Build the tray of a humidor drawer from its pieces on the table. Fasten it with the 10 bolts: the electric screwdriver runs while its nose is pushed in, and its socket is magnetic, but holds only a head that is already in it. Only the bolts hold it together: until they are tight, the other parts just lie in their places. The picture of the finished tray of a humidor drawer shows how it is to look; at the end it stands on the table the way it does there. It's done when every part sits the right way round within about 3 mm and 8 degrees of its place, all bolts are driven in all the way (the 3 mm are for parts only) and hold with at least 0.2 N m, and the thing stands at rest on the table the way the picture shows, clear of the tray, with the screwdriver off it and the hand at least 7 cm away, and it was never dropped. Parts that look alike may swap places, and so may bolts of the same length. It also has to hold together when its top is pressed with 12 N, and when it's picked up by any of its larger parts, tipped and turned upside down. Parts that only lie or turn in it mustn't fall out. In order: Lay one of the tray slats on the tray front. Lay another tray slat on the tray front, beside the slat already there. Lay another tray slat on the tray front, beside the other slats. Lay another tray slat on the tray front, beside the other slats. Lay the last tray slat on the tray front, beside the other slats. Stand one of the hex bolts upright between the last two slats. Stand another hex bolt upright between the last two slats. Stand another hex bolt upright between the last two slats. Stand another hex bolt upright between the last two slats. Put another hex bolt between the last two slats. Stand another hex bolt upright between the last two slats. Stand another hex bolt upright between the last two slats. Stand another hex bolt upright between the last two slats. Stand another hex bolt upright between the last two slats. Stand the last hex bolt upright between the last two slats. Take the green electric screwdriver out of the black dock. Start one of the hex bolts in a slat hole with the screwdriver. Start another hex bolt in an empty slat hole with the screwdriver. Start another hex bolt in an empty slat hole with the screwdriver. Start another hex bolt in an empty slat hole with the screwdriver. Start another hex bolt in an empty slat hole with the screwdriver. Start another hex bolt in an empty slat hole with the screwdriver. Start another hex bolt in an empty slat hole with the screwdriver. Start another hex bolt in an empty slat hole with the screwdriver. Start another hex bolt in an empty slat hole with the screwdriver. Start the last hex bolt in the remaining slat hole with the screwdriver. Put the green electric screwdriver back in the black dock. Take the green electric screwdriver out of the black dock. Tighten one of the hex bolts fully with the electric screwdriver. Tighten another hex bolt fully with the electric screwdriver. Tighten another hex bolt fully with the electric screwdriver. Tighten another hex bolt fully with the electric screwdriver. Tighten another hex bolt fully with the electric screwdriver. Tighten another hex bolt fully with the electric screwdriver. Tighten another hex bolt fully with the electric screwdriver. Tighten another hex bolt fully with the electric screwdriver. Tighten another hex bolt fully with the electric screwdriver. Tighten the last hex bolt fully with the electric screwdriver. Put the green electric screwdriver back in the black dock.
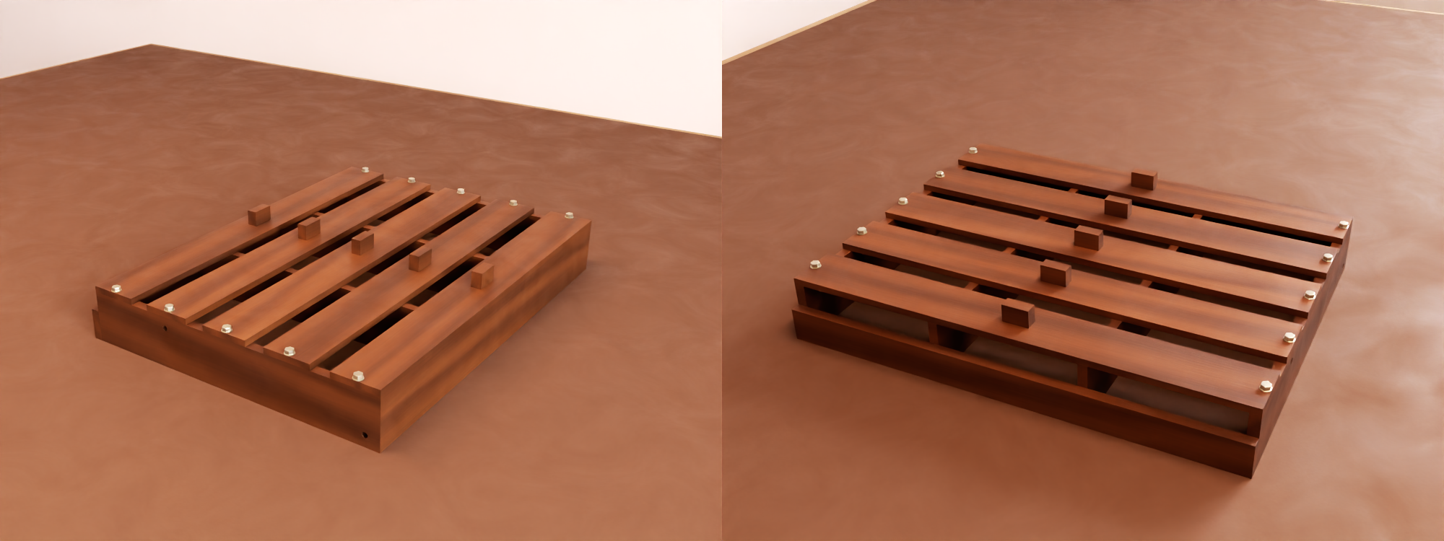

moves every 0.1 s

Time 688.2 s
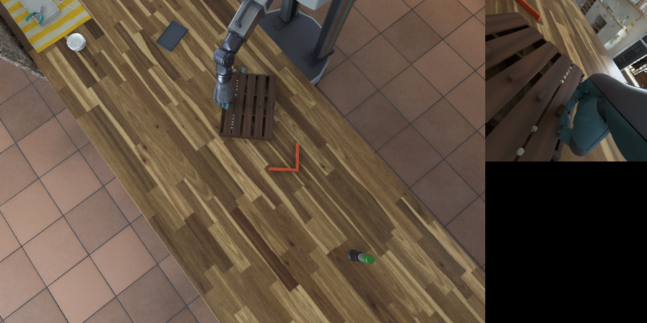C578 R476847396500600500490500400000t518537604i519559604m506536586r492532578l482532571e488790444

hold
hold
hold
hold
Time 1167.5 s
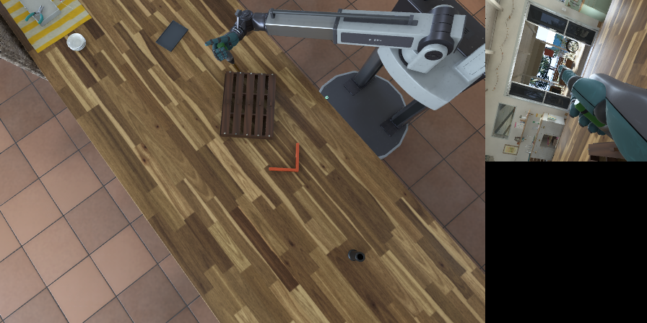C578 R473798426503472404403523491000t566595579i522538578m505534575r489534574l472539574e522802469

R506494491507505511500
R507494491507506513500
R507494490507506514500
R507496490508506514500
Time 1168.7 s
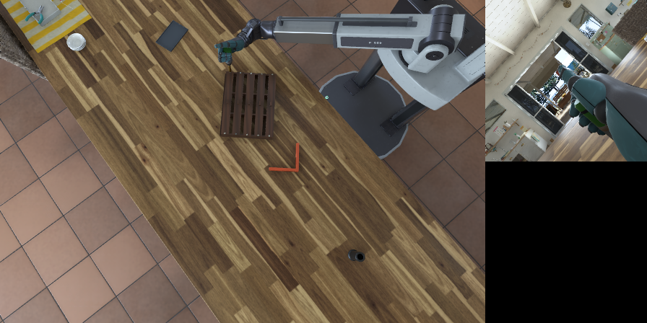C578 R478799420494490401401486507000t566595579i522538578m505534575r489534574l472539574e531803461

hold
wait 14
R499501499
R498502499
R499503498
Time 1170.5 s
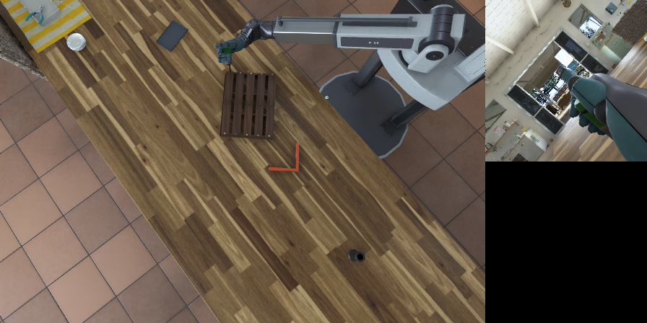C578 R477799420494490401401486507000t566595579i522538578m505534575r489534574l472539574e530804461

R500503498
R500503499
R499503499
R499503498
hold
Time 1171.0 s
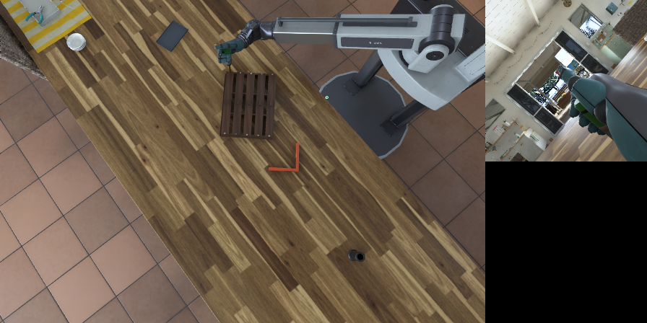C578 R477800419494491401401486507000t566595579i522538578m505534575r489534574l472539574e530804461

R498502498
R498503498
hold
hold
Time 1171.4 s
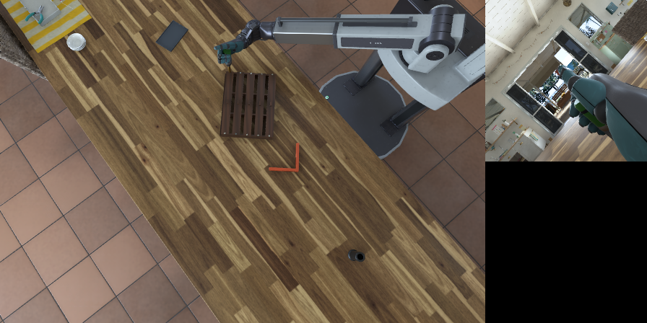C578 R477800419494492401401486507000t566595579i522538578m505534575r489534574l472538574e530804460

hold
hold
R499503499
hold
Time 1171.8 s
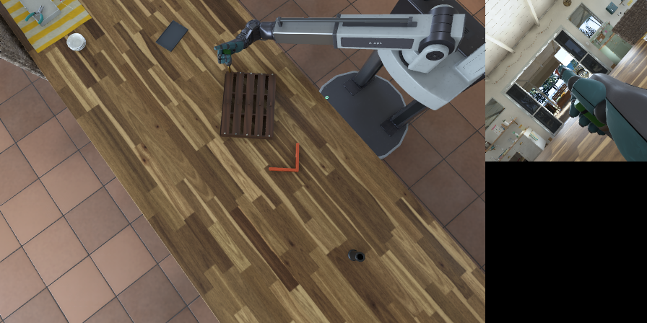C578 R477801419494492401401486507000t566595579i522538578m505534575r489534574l472538574e530804460

hold
R499503499
hold
hold
hold
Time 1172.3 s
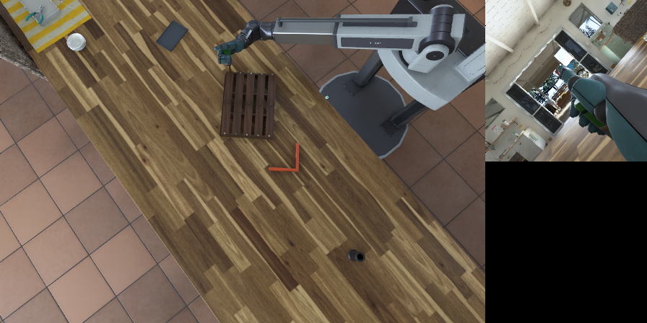C578 R477801419494492401401486507000t566595579i522538578m505534575r489534574l472538574e530805460

hold
R499503499
hold
hold
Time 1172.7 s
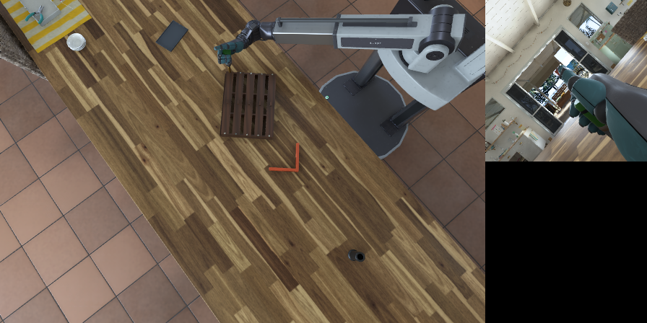C578 R477801419494492401401486507000t566595579i522538578m505534575r489534574l472538574e530805460

hold
R499503499
hold
hold
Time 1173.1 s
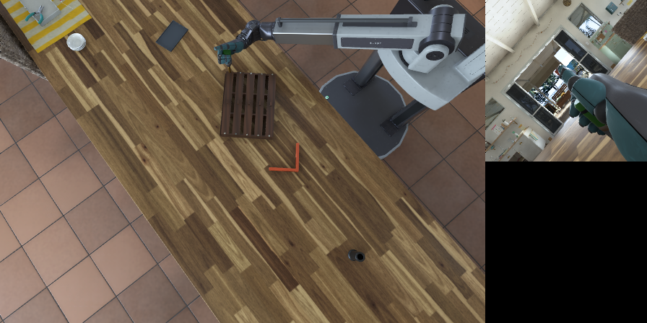C578 R477801419494492400401486507000t566595579i522538578m505534575r489534574l472538574e530805460

hold
R499503499
hold
hold
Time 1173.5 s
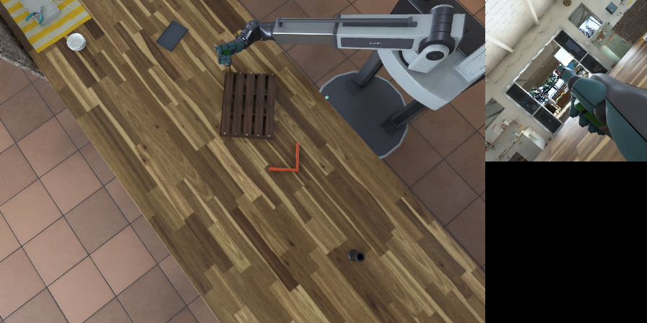C578 R477801419494492400401486507000t566595579i522538578m505534575r489534574l472538574e530805460

hold
hold
hold
R499503499
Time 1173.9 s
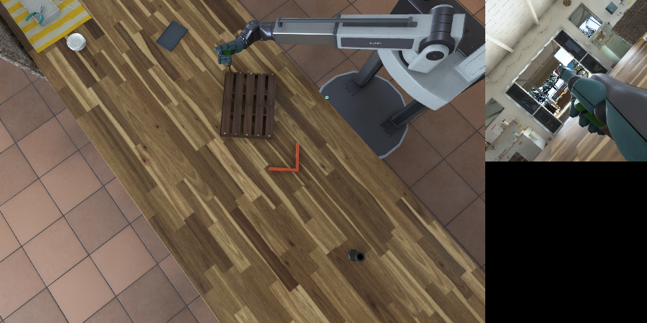C578 R477801419494492400401486507000t566595579i522538578m505534575r489534574l472538574e530805460

hold
hold
hold
hold
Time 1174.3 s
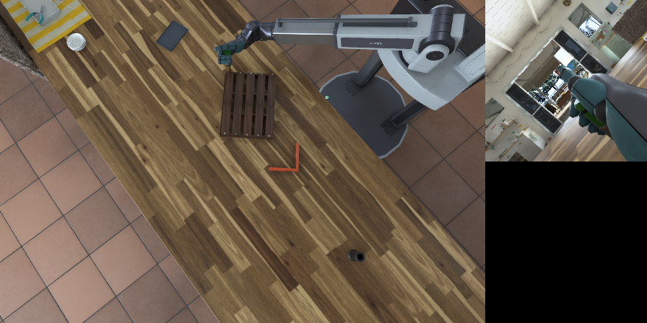C578 R477802419494492400401486507000t566595579i522538578m505534575r489534574l472538574e530805460

hold
R500503499
hold
hold
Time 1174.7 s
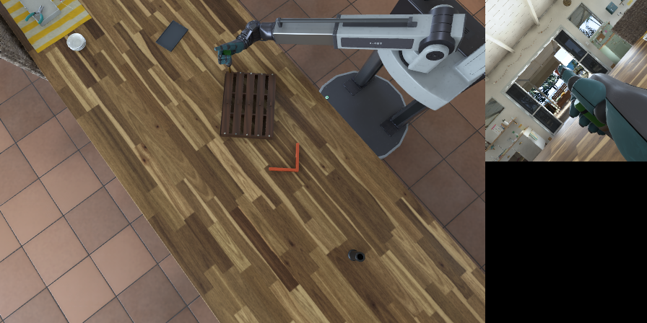C578 R477802419494492400401486507000t566595579i522538577m505534575r489534574l472538574e530805460

Rr500500493
Ri500499493
R499503499m500500492
hold
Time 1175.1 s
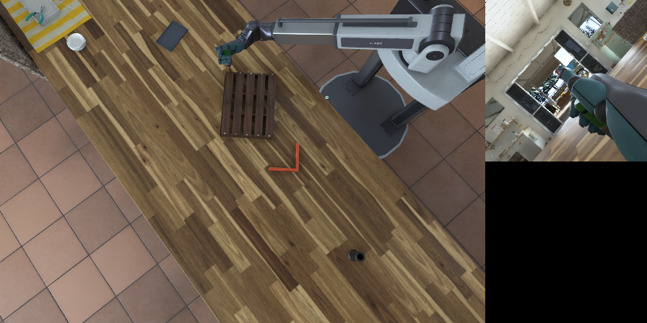C578 R477802419494492400401486507000t566595579i522538577m505534575r489534574l472538574e530806460

hold
hold
hold
hold
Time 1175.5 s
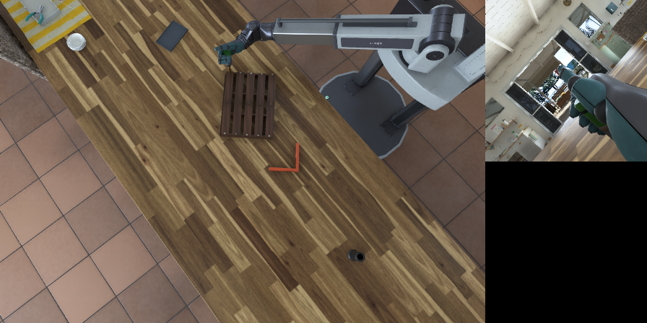C578 R477802419494492400401486507000t566595579i522538577m505534575r489534574l472538574e530806460

hold
hold
hold
hold
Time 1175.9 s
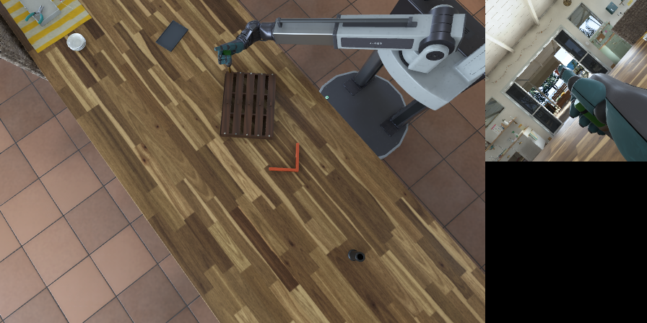C578 R477802419494492400401486507000t566595579i522538577m505534575r489534574l472538574e530806460

hold
hold
hold
hold
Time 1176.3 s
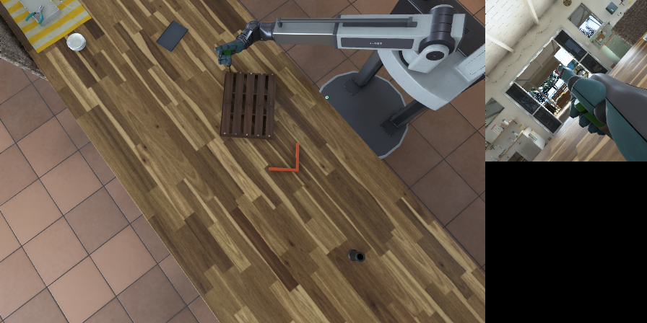C578 R477802419494492400401486507000t566595579i522538577m505534575r489534574l472538574e530806460

hold
hold
hold
hold
